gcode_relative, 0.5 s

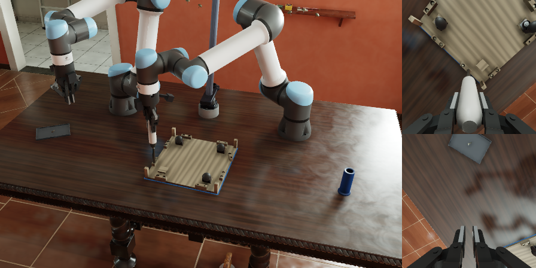R 465 -449 276, 0 0 -100, -87 50 0, 11. L 468 -116 205, 0 1 -100, 75 66 1, 29. Camera 1724 401 1075, -80 -20 -56, -25 97 1

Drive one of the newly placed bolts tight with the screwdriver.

T2 G91 G1 X-0.3 Y0.3 Z-0.7 A0.0 B0.0 C0.0 S0.2
